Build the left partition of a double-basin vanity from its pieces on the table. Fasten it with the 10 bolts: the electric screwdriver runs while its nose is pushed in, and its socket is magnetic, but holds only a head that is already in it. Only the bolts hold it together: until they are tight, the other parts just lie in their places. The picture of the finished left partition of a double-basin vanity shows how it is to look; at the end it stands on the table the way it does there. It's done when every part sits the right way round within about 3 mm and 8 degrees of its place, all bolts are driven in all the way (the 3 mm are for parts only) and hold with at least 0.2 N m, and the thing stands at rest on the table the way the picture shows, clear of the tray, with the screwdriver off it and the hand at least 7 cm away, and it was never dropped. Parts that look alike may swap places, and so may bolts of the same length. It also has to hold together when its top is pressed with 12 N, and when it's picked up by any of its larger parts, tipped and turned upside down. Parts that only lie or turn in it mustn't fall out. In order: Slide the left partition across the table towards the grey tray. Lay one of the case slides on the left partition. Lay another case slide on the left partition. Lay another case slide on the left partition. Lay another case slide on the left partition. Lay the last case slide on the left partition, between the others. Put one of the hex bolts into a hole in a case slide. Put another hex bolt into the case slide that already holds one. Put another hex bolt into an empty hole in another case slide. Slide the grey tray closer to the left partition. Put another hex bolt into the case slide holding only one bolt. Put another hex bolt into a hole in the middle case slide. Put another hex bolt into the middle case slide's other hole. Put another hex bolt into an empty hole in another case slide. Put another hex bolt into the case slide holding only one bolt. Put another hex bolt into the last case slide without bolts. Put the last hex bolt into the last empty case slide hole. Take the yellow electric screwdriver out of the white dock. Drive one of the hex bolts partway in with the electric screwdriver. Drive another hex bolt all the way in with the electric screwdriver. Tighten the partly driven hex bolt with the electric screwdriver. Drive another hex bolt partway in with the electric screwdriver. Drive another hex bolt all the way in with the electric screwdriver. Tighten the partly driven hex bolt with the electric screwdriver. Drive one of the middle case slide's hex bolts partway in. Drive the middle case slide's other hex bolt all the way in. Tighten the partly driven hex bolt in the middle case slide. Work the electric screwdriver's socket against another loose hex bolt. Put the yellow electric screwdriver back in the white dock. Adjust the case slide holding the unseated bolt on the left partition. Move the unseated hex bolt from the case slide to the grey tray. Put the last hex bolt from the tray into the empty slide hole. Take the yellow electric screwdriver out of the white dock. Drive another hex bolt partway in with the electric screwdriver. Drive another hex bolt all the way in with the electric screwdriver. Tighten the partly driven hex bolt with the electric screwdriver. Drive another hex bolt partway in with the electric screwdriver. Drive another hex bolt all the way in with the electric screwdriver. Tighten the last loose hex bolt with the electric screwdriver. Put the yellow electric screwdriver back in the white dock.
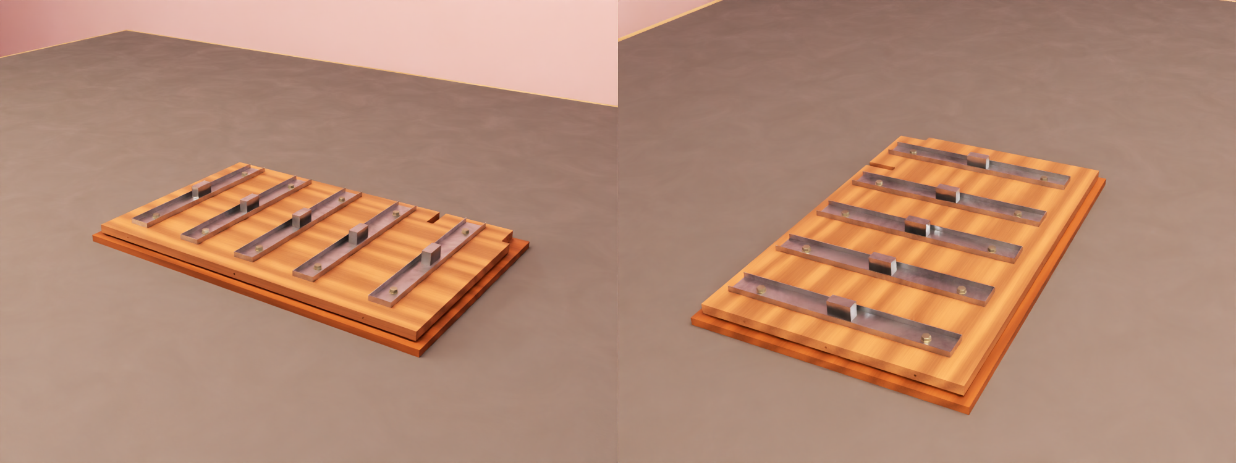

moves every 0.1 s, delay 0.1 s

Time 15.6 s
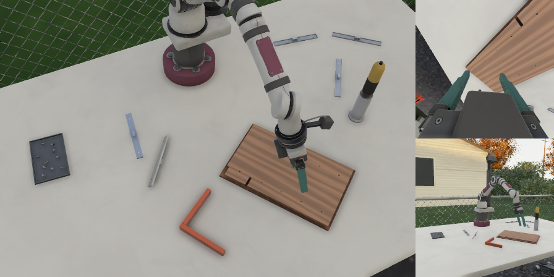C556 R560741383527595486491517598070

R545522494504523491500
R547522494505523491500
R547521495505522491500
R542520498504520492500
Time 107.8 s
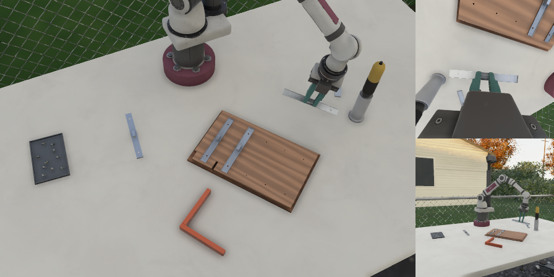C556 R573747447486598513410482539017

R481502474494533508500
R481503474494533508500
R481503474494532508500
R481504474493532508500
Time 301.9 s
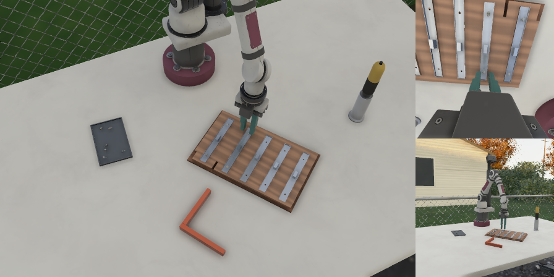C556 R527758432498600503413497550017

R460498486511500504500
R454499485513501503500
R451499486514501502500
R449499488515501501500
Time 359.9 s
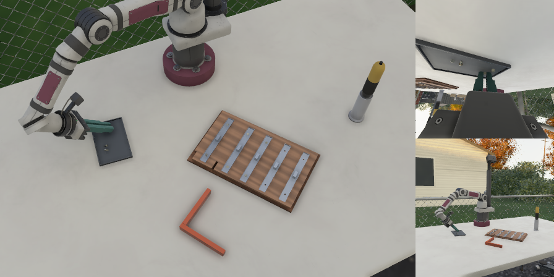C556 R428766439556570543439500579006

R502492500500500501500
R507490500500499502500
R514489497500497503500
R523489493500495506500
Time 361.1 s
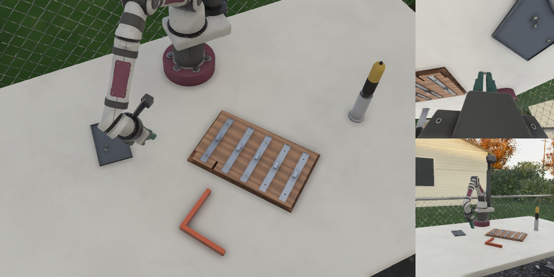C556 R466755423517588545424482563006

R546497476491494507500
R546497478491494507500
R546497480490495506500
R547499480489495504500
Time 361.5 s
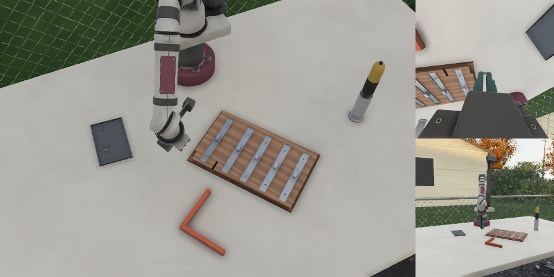C556 R486753414502594534420481558006

R549501480489495503500
R549500481489495502500
R549499483489496500500
R550499484489496499500
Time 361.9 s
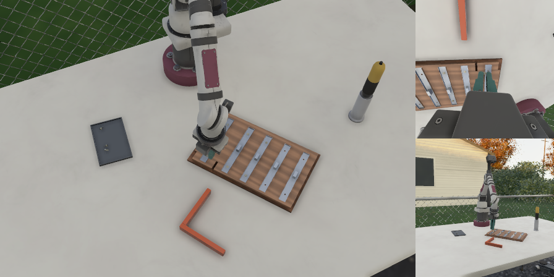C556 R506753406496598519417487554006

R550501482490496499500
R550504479491497498500
R547507476492497497500
R541510474493498497500
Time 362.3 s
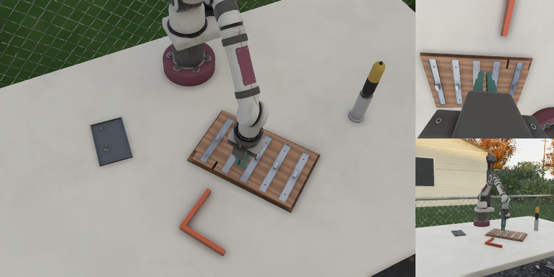C556 R527755398497600506414494551006

R533512475494499497500
R524511480496499498500
R516509487
R508507494498499499500
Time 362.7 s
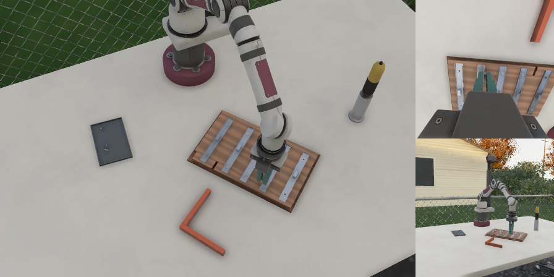C556 R539759390498600501413498550006

R502505498
R500503500499500499500
R500502500
hold
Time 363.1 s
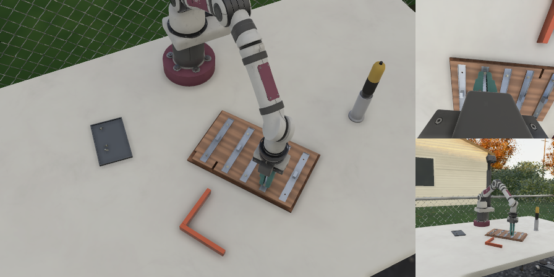C556 R539761390499600499413500549006

hold
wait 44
R500501501
R501502502
R501502503
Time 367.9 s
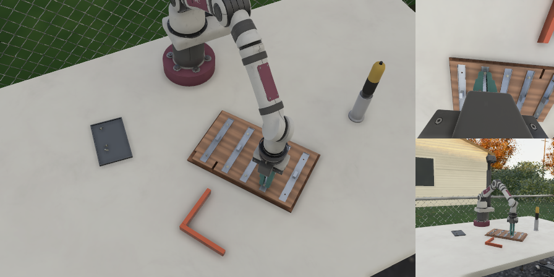C556 R539761390500600499413500549006

R501502502
R501502501
R501503501
hold
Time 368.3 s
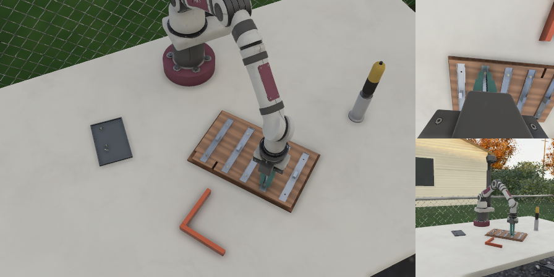C556 R540762391500600499413500549006

hold
R500500500
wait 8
R500501500
hold
R500501500
R500501500
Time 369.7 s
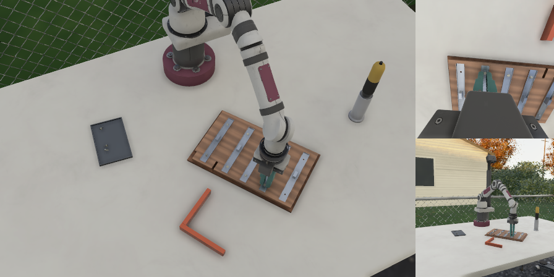C556 R540763391500600499413500549006

hold
hold
hold
hold
hold
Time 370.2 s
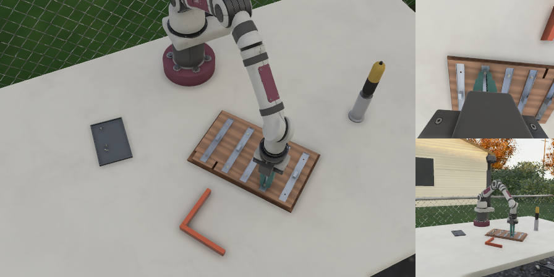C556 R540763391500600499413500549006

hold
hold
hold
hold
R500500500500500500505
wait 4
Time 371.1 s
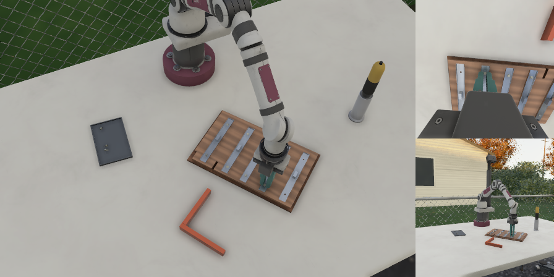C556 R540763391500600499413500549006

hold
hold
hold
hold
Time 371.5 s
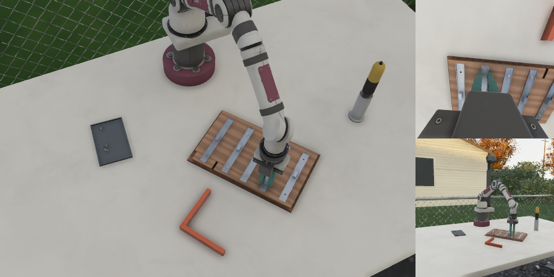C556 R540763391500600499413500549011

hold
hold
hold
hold
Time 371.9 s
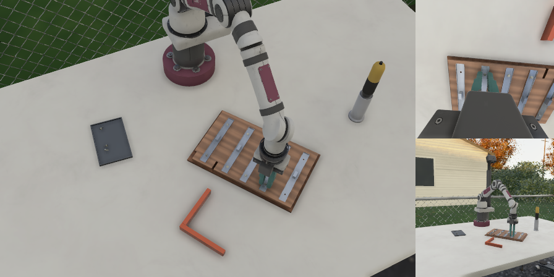C556 R540763391500600499413500549011

hold
hold
hold
hold
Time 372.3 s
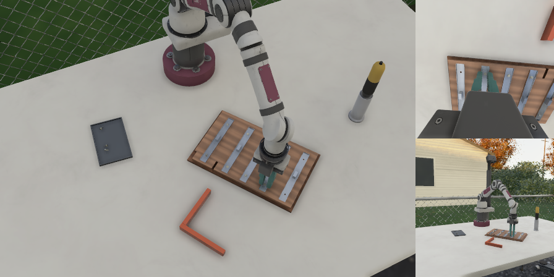C556 R540763391500600499413500549011

hold
hold
hold
hold
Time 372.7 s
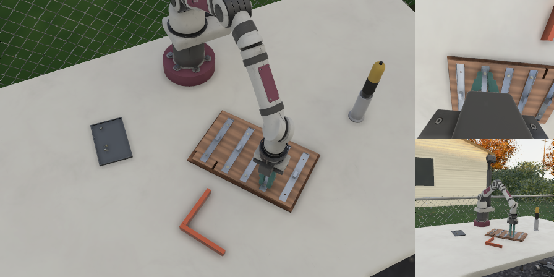C556 R540763391500600499413500549011

hold
hold
hold
hold
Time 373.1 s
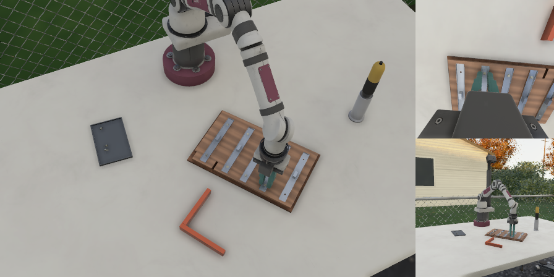C556 R540763391500600499413500549011

hold
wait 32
R500499500
R501497500
R501493500
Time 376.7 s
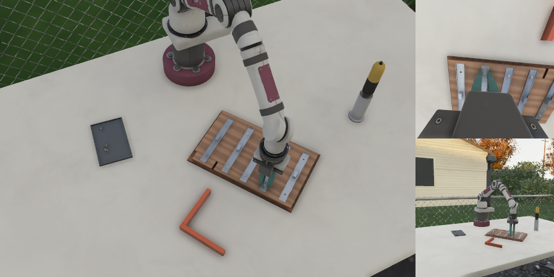C556 R540763391500600499413500549011

R500491500500500500506
R494491500501500499500
R486492500502501498500
R473493501503502497500
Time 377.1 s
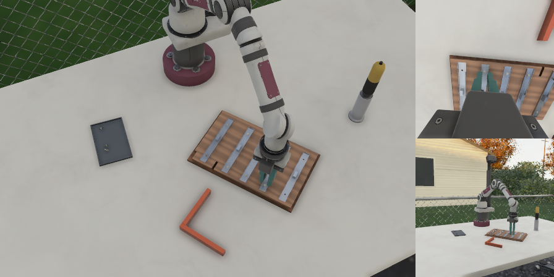C556 R538759391501600500413501549017

R462495504505502496500
R454497506506502495500
R450499508507503495500
R448499510507503495500
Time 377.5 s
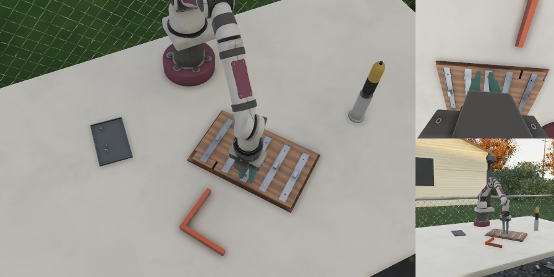C556 R521757393508599507415503552017

R448499512507503495500
R449499513507503495500
R449499514507502495500
R450500515507502495500
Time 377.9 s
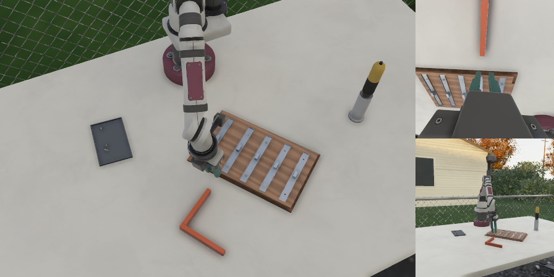C556 R502757397516598515418505556017

R450501517508503496500
R449502518508503496500
R449502519508502495500
R451502521508502495500
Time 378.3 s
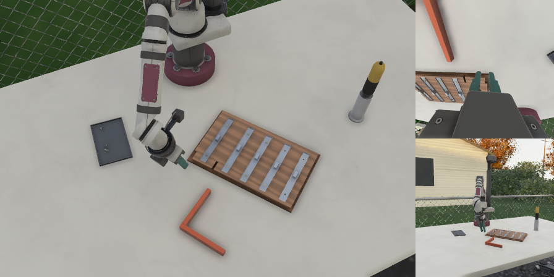C556 R480757404525594524420506560017

R453503523508503496500
R454503525508503496500
R455503526508502495500
R456503527508502495500
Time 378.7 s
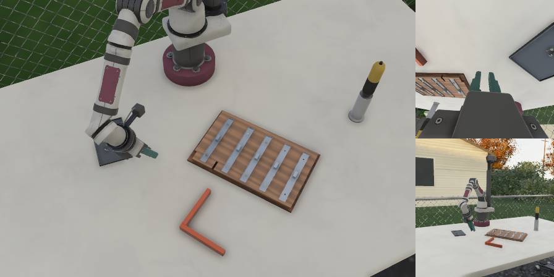C556 R457758415535587534424505565017

R457503527509502496500
R457504528509502496500
R457504530509502495500
R459504531509502495500
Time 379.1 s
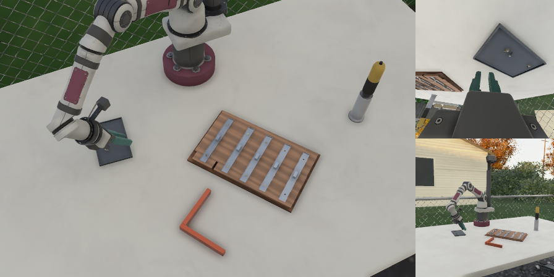C556 R439759426543580542427503568017

R462505529509501496500
R471507524507501497500
R480508518505501498500
R488508511503500499500
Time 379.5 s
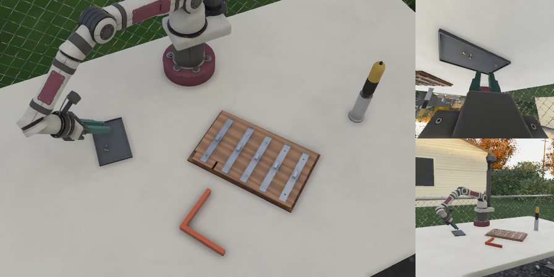C556 R425761436549572548429501570017

R494507505
R498505502
R499504500
hold
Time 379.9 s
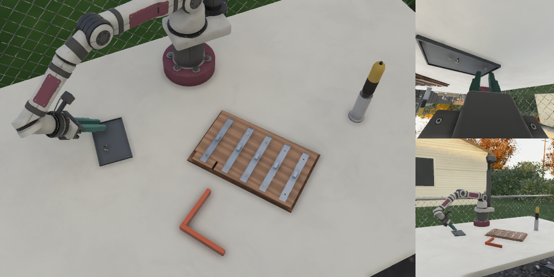C556 R422764440550571550429500570017

hold
hold
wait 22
R500501500500500500493
R500502501500498500500
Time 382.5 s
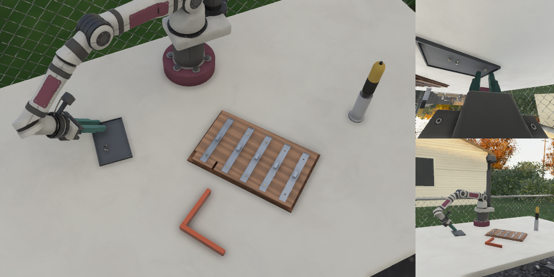C556 R422764439550571550429500570017

R499503501
R499503500500498500500
R499503500500498500500
R500502500
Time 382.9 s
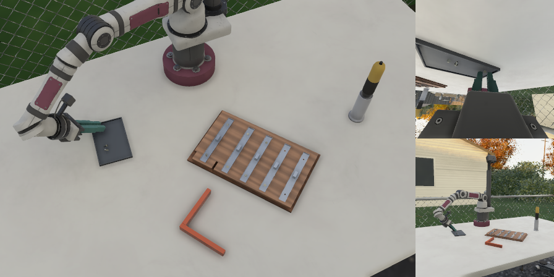C556 R422766440548571552427500568010

R500501500
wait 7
R500501500
R500502500
hold
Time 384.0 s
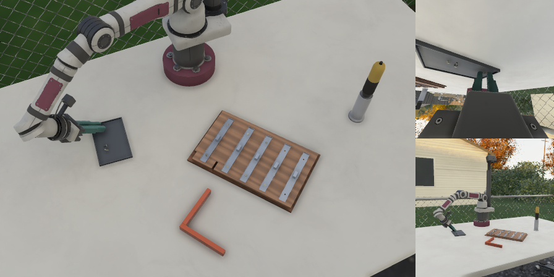C556 R422766440548571552426500568010

R500501500500500500497
hold
hold
hold
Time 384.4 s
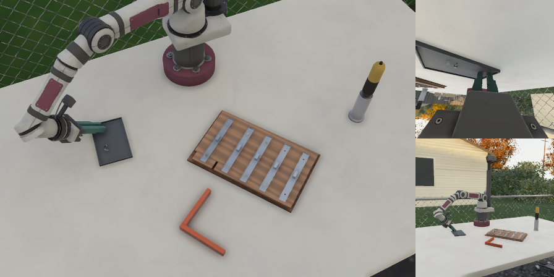C556 R422766440548571552426500568007

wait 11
R500500500
R500499501
R500496501
R500493500
R502492499
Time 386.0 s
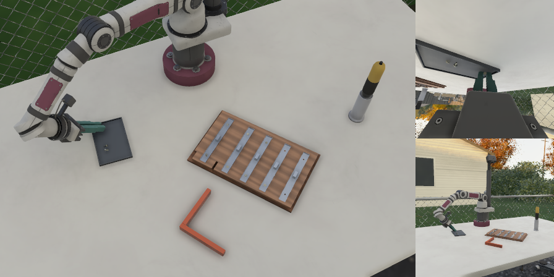C556 R422766440548571552426500568007

R508491499499500501500
R517490499498499502500
R528490498496499502500
R538490495495499503500
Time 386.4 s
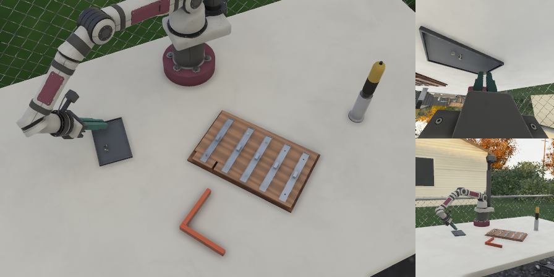C556 R425762440546572551426500567007

R545491490494498504500
R549492487493498504500
R550494486492499504500
R550495486492499505500
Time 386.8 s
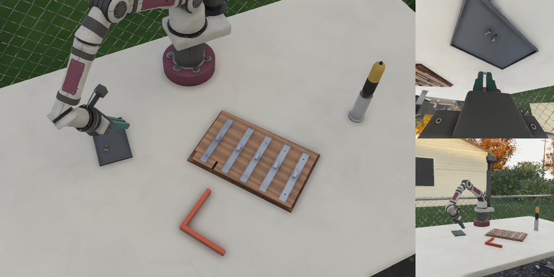C556 R446758435539580544424502565007

R550495486492498505500
R550495486492498504500
R550495487492498504500
R550496488492498504500
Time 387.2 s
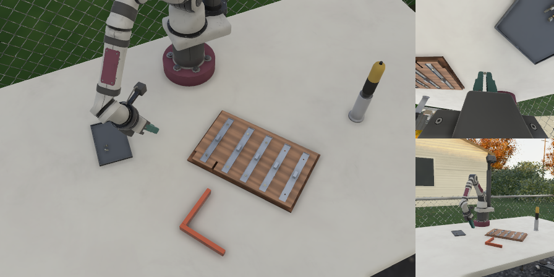C556 R465756430532587537422502562007

R551497490492498504500
R551497492492498505500
R551497494492498505500
R551497494492498504500
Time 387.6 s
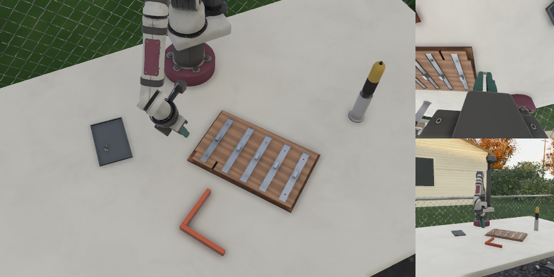C556 R487755426523593527419503559007

R552497495493498504500
R552497497493498504500
R550498498493498504500
R550499498493498504500
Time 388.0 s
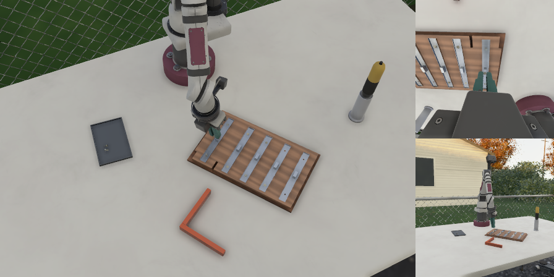C556 R509754424514597518417502556007

R553500498493498504500
R554502497493498504500
R552505493494498504500
R549507489495498503500
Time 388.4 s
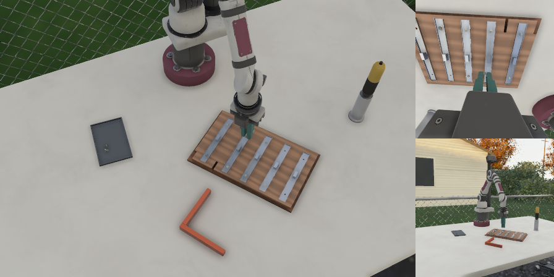C556 R531754424505600508415500553007

R546508487496498502500
R540509487496498501500
R530510489497499501500
R520509492
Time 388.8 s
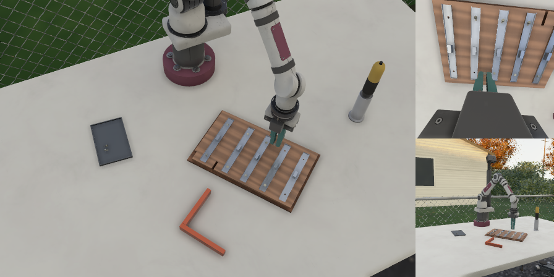C556 R550757419500600502414499550007

R510507496
R504505499499500499500
R501504500
hold
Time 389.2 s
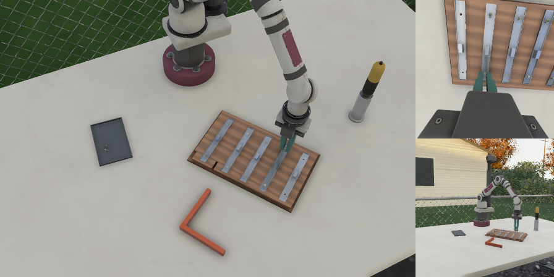C556 R555760417499600500414499550007

R500501500
hold
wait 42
R501502502
R501503503
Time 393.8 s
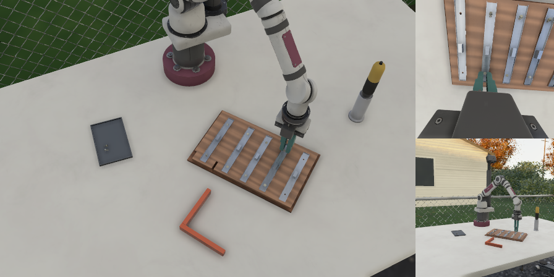C556 R555761417500600500414500550007

R501503502
R501502501
R500502501
R500502501
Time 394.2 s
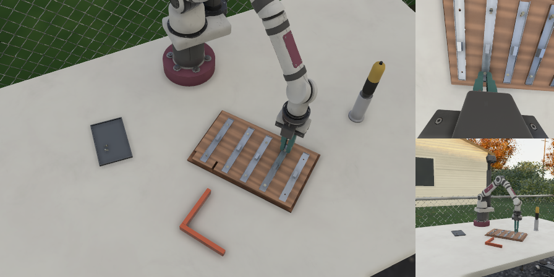C556 R556762418500600500414500550007

R500501501
hold
R500500500
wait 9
R500501500
hold
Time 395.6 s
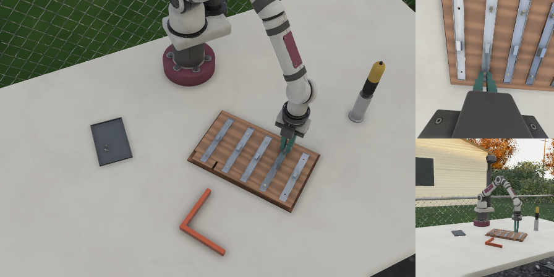C556 R556763418500600500414500550007

R500501500
R500501500
hold
hold
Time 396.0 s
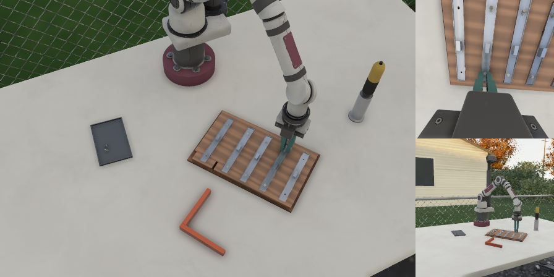C556 R556763418500600500414500550007

hold
hold
hold
hold
